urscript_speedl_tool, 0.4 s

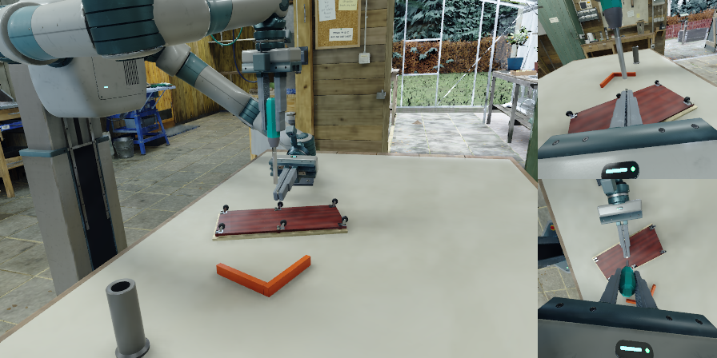R 3 147 869, -1 100 0, 81 1 -58, 28. L 10 325 889, -32 24 -92, -94 0 33, 2. Base. Camera 1156, -2 30 95, 100 5 0

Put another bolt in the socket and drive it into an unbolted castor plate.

speedl(in_tool([0.001, 0.000, 0.012, 0.00, 0.00, 0.00]), a=5) # right
rq_move(255) # right
speedl(in_tool([0.004, -0.001, 0.010, 0.00, 0.00, 0.00]), a=5) # left
rq_move(255) # left
set_base([0.000, 0.000, 0.000])
